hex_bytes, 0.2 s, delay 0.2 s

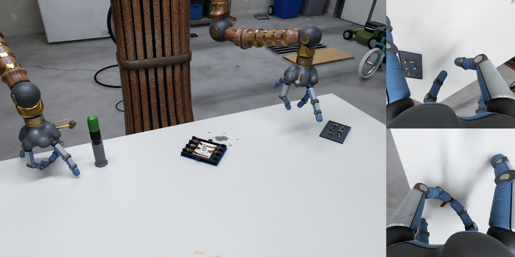R -516 728 850, 0 100 0, -38 0 -93, 7, tips 0 -14 163, 121 0 174, 0 13 161, -128 0 171. L 424 615 1102, 0 100 0, -93 0 -36, 34, tips 0 27 179, 146 0 157, 0 -26 179, -145 0 158. Base. Camera 745, 0 56 83, 100 -1 0

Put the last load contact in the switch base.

8027F3769800800800FFF800800800800800800800800800800800800800800800800800800D39800800800800800800800800800800800800800800800
